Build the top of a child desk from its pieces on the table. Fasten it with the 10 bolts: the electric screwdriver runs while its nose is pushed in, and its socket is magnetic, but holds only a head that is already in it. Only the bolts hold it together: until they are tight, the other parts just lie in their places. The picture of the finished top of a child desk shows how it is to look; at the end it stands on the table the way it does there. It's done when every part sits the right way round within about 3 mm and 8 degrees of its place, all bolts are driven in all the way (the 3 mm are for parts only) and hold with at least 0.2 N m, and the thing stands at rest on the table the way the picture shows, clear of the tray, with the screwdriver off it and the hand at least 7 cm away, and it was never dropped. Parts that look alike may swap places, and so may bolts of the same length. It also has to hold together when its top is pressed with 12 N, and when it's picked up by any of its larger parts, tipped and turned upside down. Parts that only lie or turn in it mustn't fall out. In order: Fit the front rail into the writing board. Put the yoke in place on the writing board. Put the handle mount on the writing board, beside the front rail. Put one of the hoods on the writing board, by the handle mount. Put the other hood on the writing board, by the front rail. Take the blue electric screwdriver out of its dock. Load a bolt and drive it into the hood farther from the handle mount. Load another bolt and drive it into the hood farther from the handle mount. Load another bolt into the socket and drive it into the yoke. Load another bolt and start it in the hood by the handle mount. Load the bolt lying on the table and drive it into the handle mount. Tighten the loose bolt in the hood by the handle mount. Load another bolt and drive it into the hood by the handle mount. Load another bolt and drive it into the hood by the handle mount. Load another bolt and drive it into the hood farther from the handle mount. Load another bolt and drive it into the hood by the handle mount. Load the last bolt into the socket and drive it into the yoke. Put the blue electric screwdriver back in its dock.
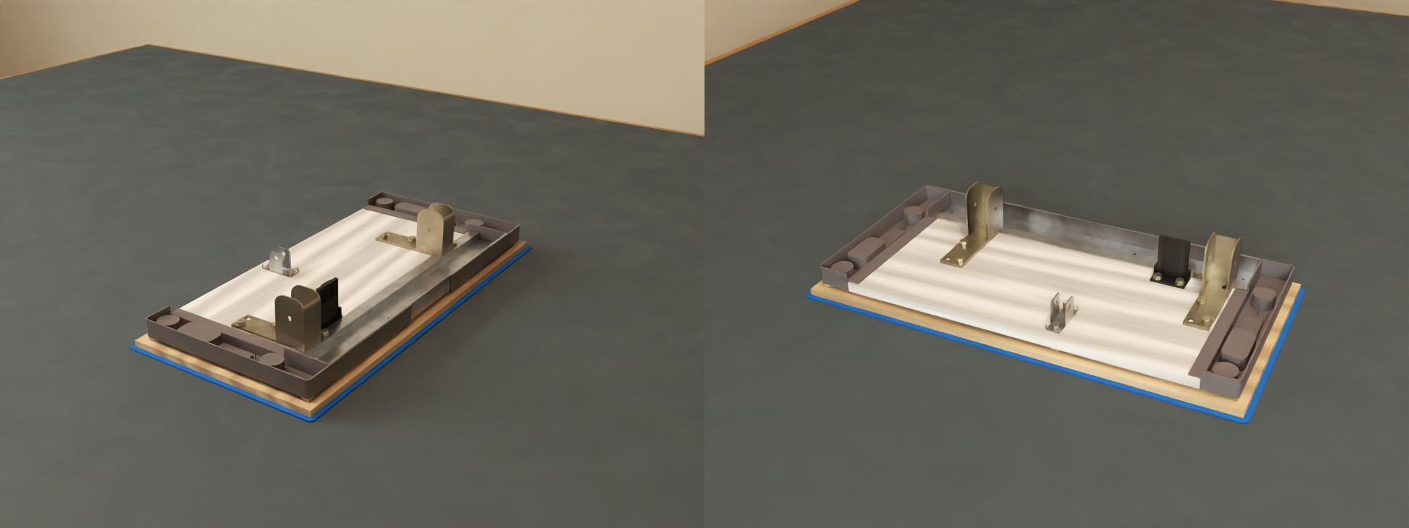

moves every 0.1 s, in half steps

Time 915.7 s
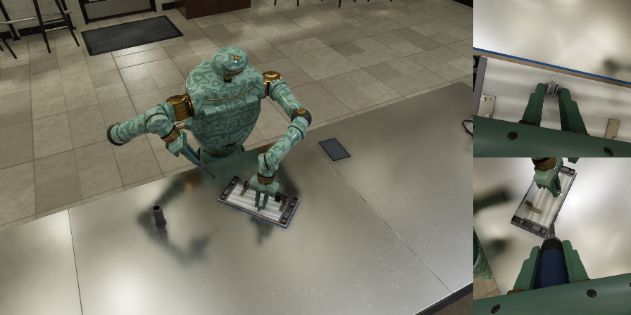C543 R454734490555584498513489402029e372728523 L515797482486595473412500547022e562738557

hold
hold
hold
L499498502500500500497
hold
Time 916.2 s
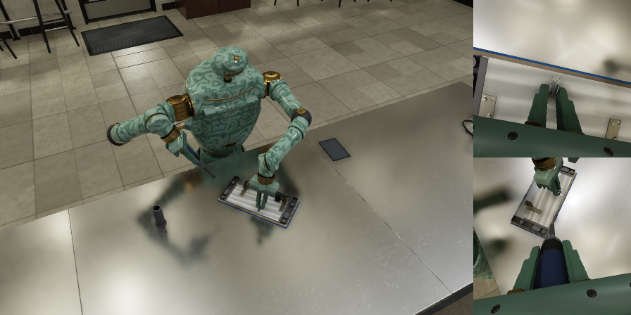C543 R454734490555584498513489402029e372728523 L516797482486595473412500547013e562738557

L498498504500500500497
hold
L497498503499500502497
hold
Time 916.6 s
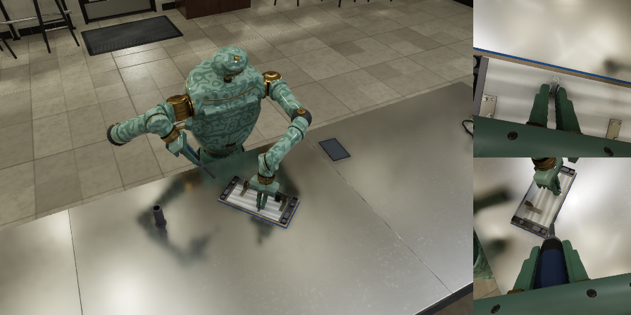C543 R454734490555584498513489402029e372728523 L516797482486595473412501547011e563738557

hold
L497498503502500501495
hold
hold
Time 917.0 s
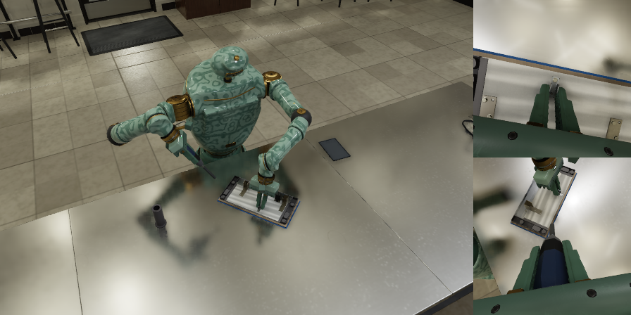C543 R454734490555584498513489402029e372728523 L516797482486595473412501548011e562738557

hold
hold
hold
hold
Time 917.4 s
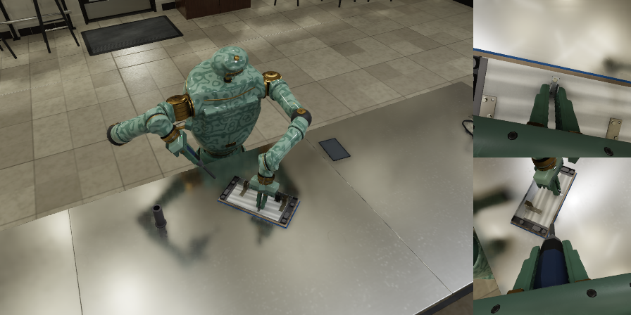C543 R454734490555584498513489402029e372728523 L516797482486595473412501548010e562738557

hold
hold
hold
hold
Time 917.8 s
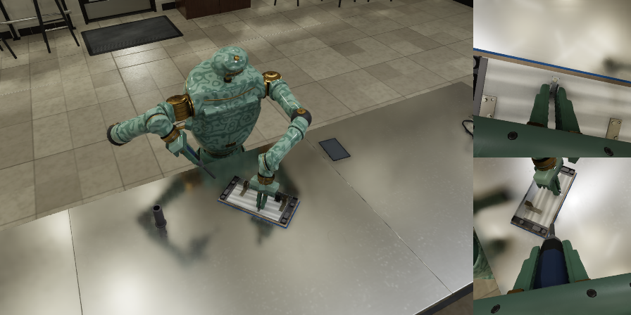C543 R454734490555584498513489402029e372728523 L516797482486595473412501548010e562738557

hold
hold
hold
hold
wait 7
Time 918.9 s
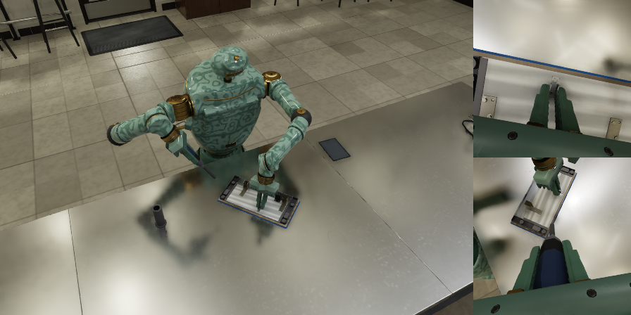C543 R454734490555584498513489402029e372728523 L516797482486595473412501548010e562738557

hold
hold
hold
hold
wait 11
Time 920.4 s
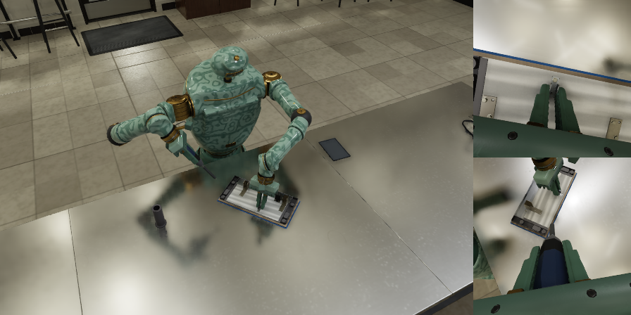C543 R454734490555584498513489402029e372728523 L516797482486595473412501548010e562738557

hold
hold
hold
hold
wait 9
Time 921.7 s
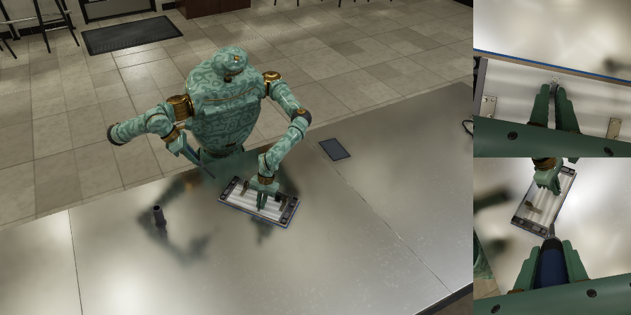C543 R454734490555584498513489402029e372728523 L516797482486595473412501548010e562738557

L497498503499496502500
L497498503499494502500
L497498503501492503500
L497498503501492503500
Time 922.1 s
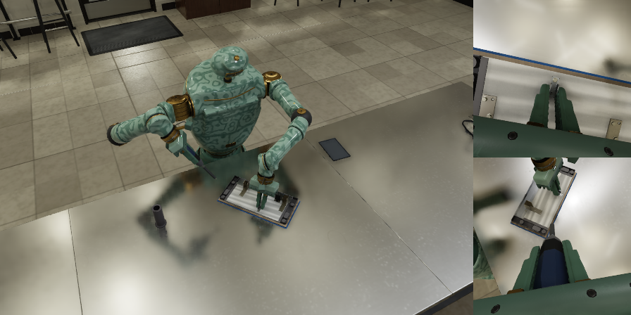C543 R454734490554584498513489402029e372728523 L516797482487595472411501546010e562738557

L497498503501494503500
L498500504501494503500
hold
L499500502
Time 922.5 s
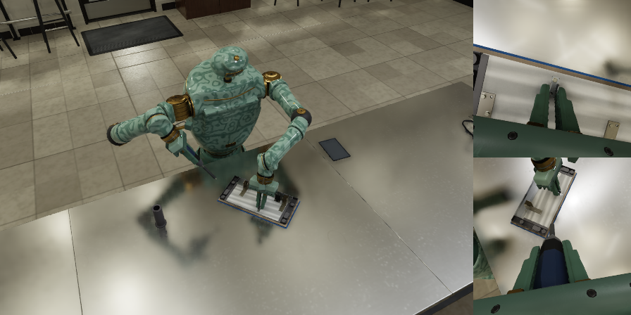C543 R454734490555584498513489402029e372728524 L515797482487595472410501543010e562738557

hold
hold
L499500502500498500500
hold
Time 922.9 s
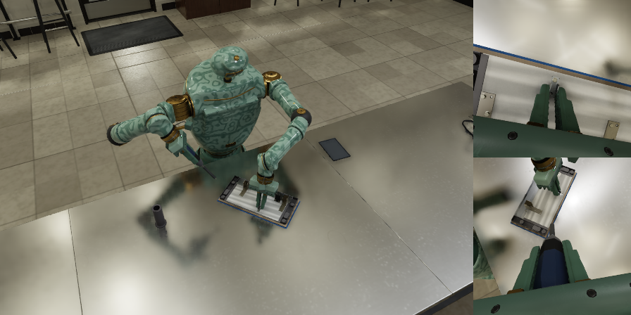C543 R454734490555584498513489402029e372728523 L515797482487595472410501544010e562738557

hold
hold
hold
hold
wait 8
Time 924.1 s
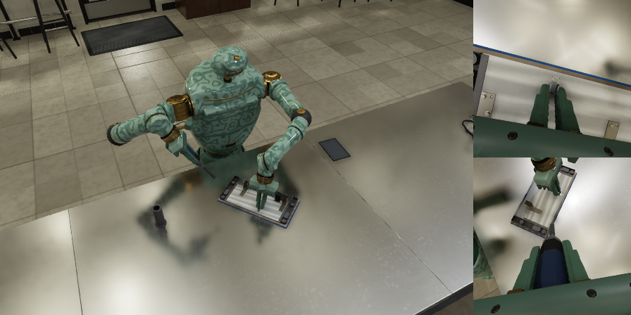C543 R454734490555584498513489402029e372728523 L515797482488595472410501544010e562738557

hold
hold
hold
hold
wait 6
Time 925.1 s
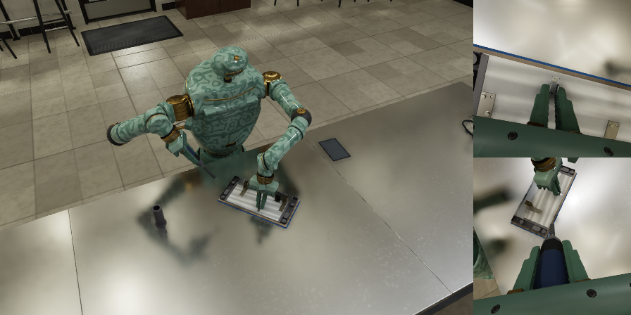C543 R454734490555584498513489402029e372728523 L515797482487595472410501544010e562738557

hold
hold
hold
hold
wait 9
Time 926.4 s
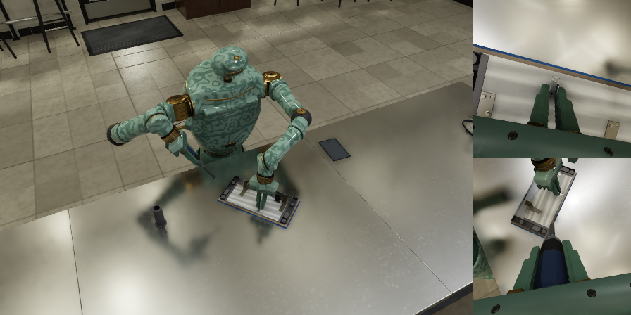C543 R454734490555584498513489402029e372728523 L515797482487595472410501544010e562738557

hold
hold
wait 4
L499500502501498503514
L499500502502498501510
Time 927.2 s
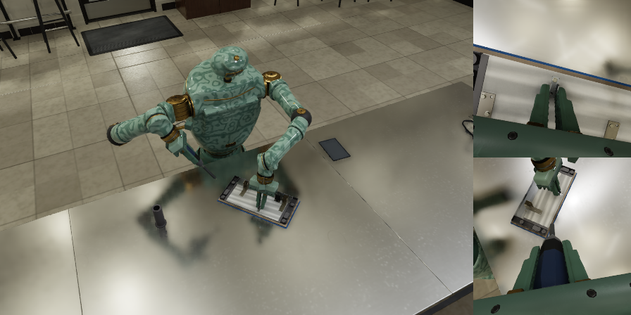C543 R454734490555584498513489402029e372728523 L515798482487595472410500543022e563738557

L499498502500498500500
hold
hold
hold
hold
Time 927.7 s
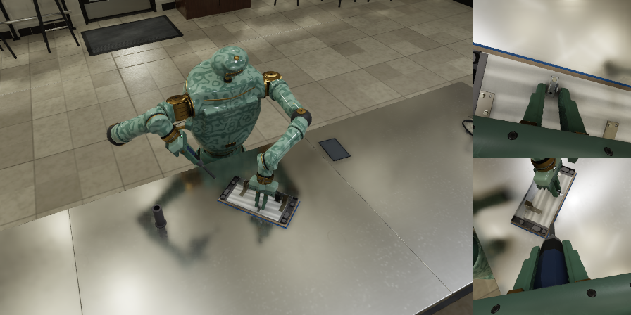C543 R454734490555584498513489402029e372728523 L515798482487595472410500543020e562738557

hold
hold
hold
hold
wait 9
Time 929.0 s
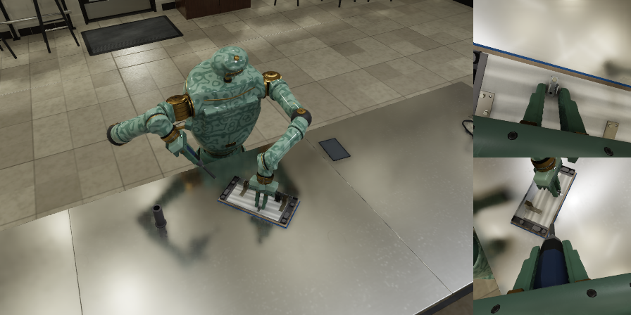C543 R454734490555584498513489402029e372728523 L515798482487595472410500543020e562738557

hold
hold
hold
hold
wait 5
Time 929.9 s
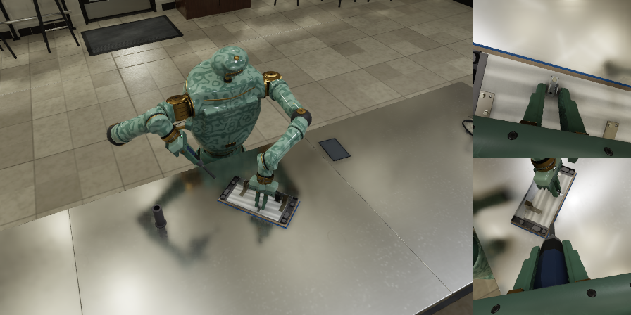C543 R454734490555584498513489402029e372728523 L515798482487595472410500543020e562738557

hold
hold
hold
hold
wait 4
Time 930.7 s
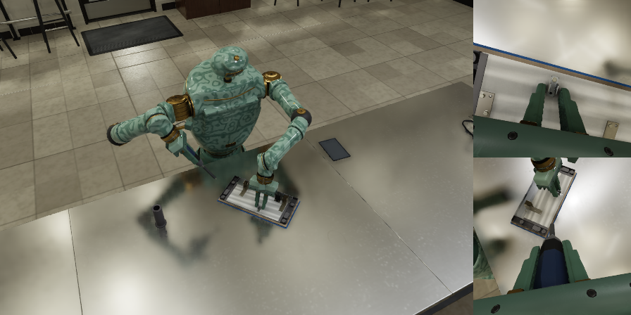C543 R454734490555584498513489402029e372728523 L515798482487595472410500543020e562738557

hold
hold
hold
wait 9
L500494500
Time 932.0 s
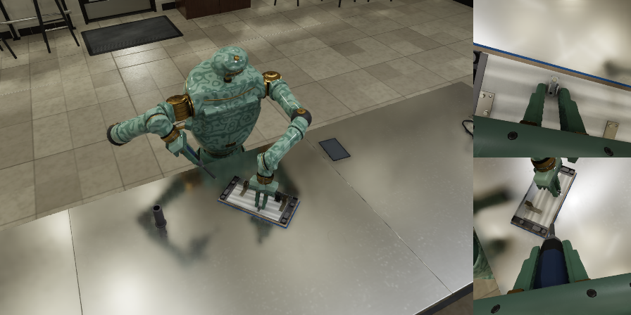C543 R454734490555584498513489402029e372728523 L515798482487595472410500543020e562738557

L500490500
L502480505
L509470510
L523466523
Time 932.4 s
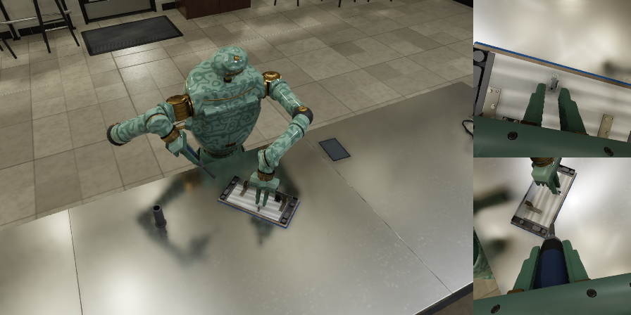C543 R454734490555584498513489402029e372728523 L517793483487595472410500543020e564736558

L536466538500500500504
R508500501499500502500 L554468555
R516504498500500504500 L568472568500500500506
R534512498500500509500 L576472575
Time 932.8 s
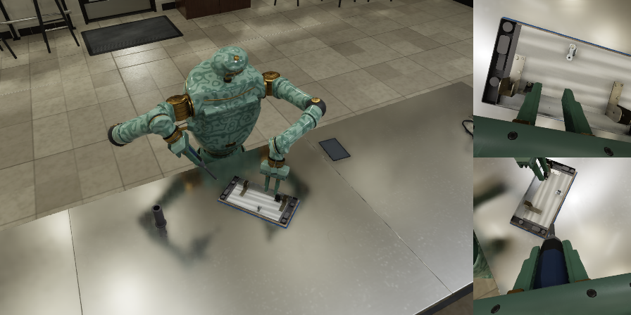C543 R456735489552585498514489402029e374728522 L529786496487595471409501543030e579731566

R551518494501500513500 L574472575502500501509
R564524494499500517500 L573472572
R575530494500500520500 L575476573
R582532493499500522500 L575474573
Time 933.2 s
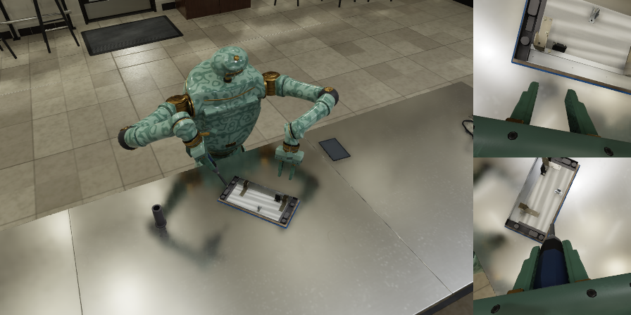C543 R471742488540592499515492402029e387725514 L545781511487595471409500542039e595728582

R582530493499500522500 L572474574
R580530492500500520500 L572474574
R578528491500500520500 L570476573503500499504
R580530492499500522500 L571476571
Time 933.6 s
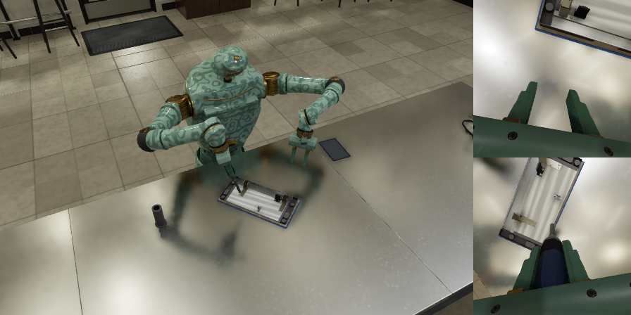C543 R489749485524597499517495402029e408721506 L561775527487595472409501542043e606726601

R580530492499502522500 L571476571502500501497
R582530493500502520500 L573476572
R581530495500500520500 L572474569
R574528496500500520500 L567476565
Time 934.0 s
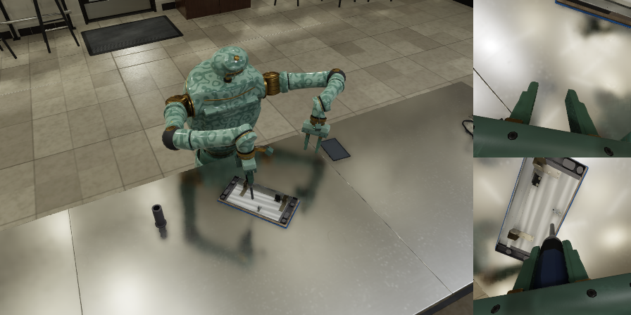C543 R507757484508600500517499401029e432719505 L576770542487595472409500542040e612726621

R563524497499500517500 L560480557
R545516496500500511500 L546484545
R528508497499500506500 L530490531
R512502497 L515494515
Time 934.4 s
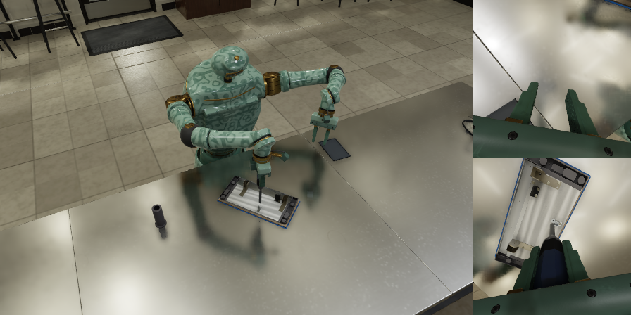C543 R516760483500600500517500401029e449719509 L585767550486595472409499543040e612728634

R503498499
L499498502
hold
hold
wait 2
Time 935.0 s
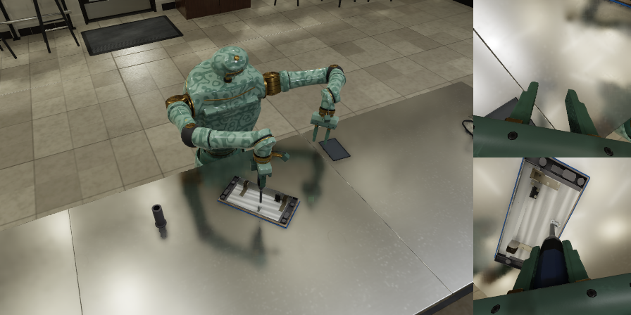C543 R516760483500600500517500401029e450719509 L585767550487595472409499542040e612728634

hold
hold
hold
hold
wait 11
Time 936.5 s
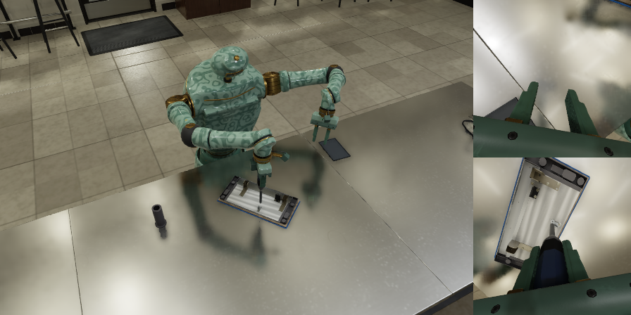C543 R516760483500600500517500401029e450719509 L585767550487595472409499542040e612728634

hold
hold
hold
hold
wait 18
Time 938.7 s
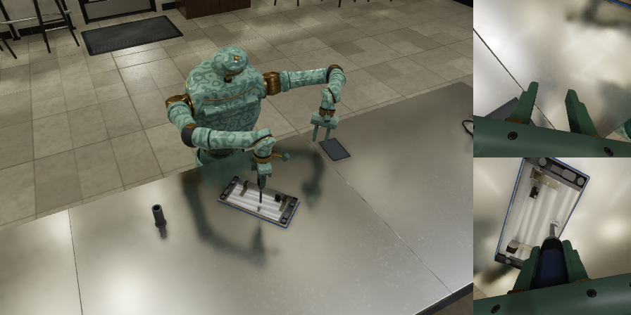C543 R516760483500600500517500401029e450719509 L585767550487595472409499542040e612728634

hold
hold
hold
hold
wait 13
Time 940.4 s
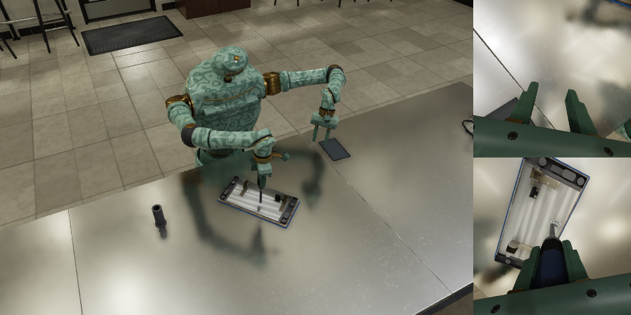C543 R516760483500600500517500401029e450719509 L585767550487595472409499542040e612728634

hold
hold
hold
hold
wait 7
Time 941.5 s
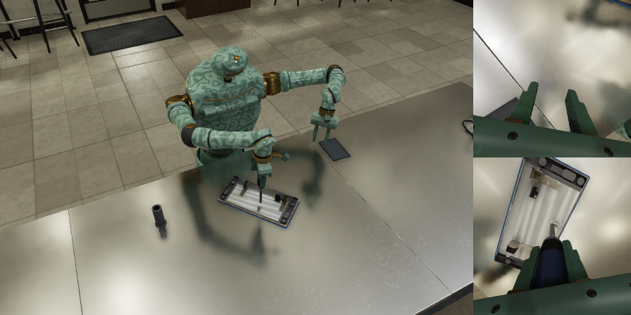C543 R516760483500600500517500401029e450719509 L585767550487595472409499542040e612728634

hold
hold
hold
hold
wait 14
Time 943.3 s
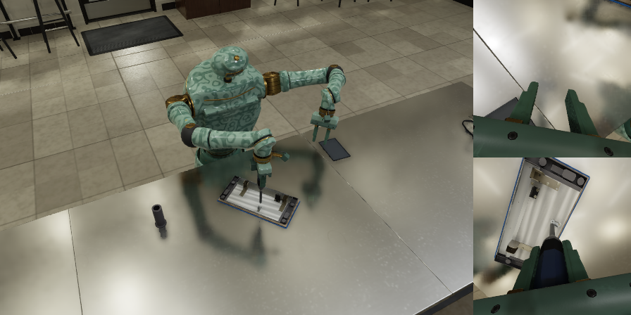C543 R516760483500600500517500401029e450719509 L585767550487595472409499542040e612728634

hold
hold
hold
hold
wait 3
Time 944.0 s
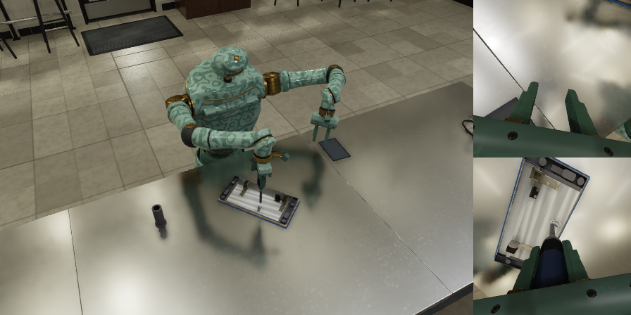C543 R516760483500600500517500401029e450719509 L585767550487595472409499542040e612728634

hold
hold
hold
hold
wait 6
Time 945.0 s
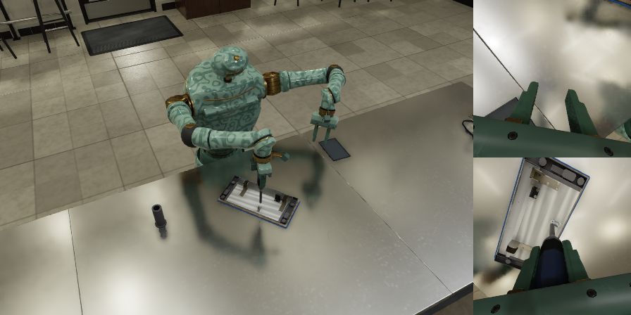C543 R516760483500600500517500401029e450719509 L585767550487595472409499542040e612728634

hold
hold
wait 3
R499498502
hold
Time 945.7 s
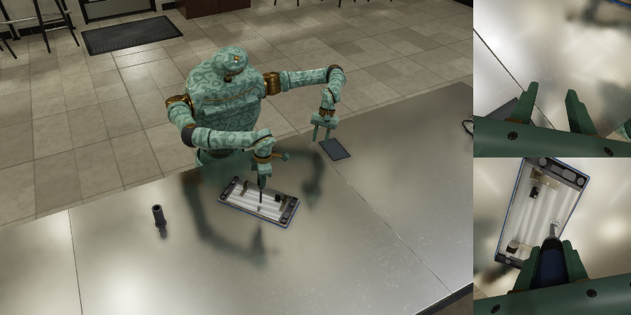C543 R516760483500600500517500401029e450719509 L585767550487595472409499542040e612728634

R499502502
R499506502
R499510502
R499514502
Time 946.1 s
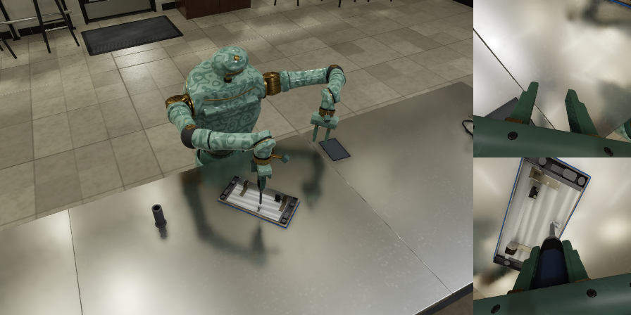C543 R516763483500600500517500401029e449720509 L585767550487595472409499542040e612728634

R499518502
R499514502
R498506499
R498502499
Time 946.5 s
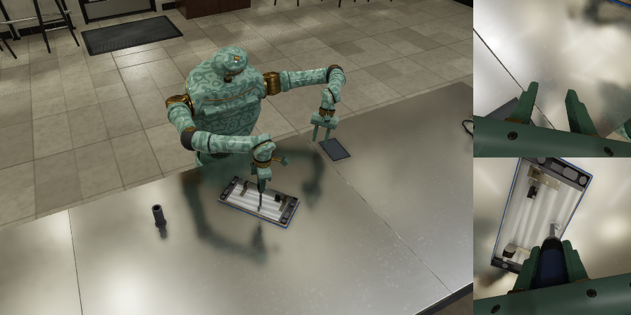C543 R516766482500600500517500401029e449723508 L585767550487595472409499542040e612728634

R499500502
R499500502
R499502502
R499502502
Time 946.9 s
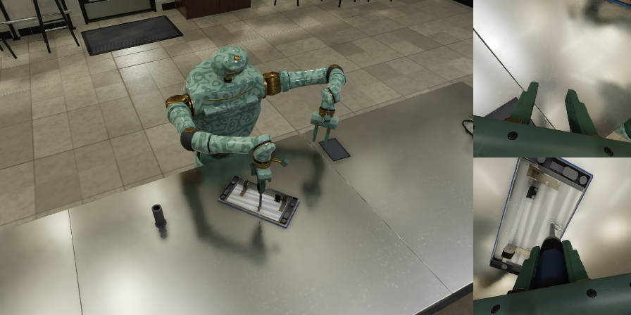C543 R516767482500600500517500401029e449723508 L585767550487595472409499542040e612728634

R499502502
hold
hold
hold
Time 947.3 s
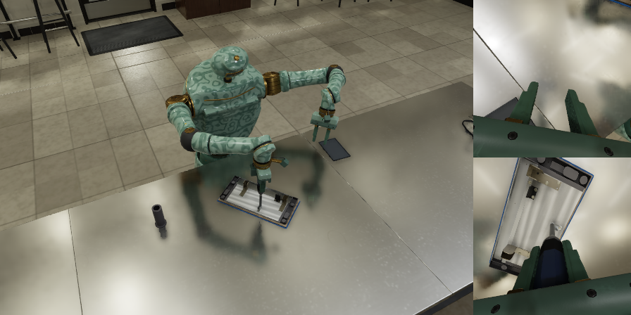C543 R516767482500600500517500401029e449724508 L585767550487595472409499542040e612728634

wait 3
R499498502
R499504502
R499508502
R499510502
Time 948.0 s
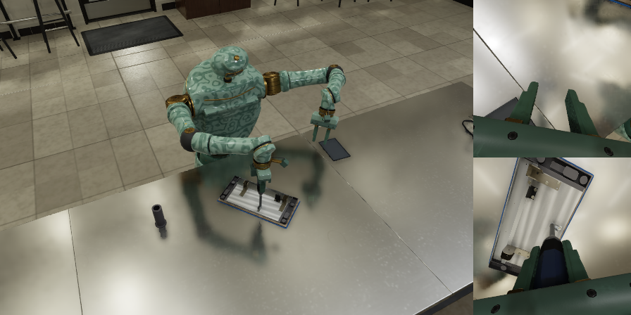C543 R516768483500600500517500401029e449724508 L585767550487595472409500542040e612728634

hold
R500508500
R499508502
hold
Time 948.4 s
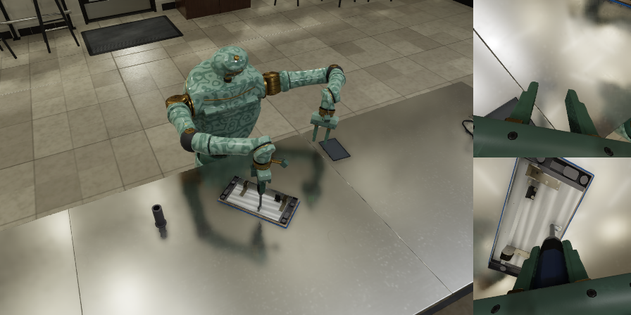C543 R516769483500600499517499401029e448724508 L585767550487595472409500542040e612728634

hold
R497506501502500501500
hold
hold
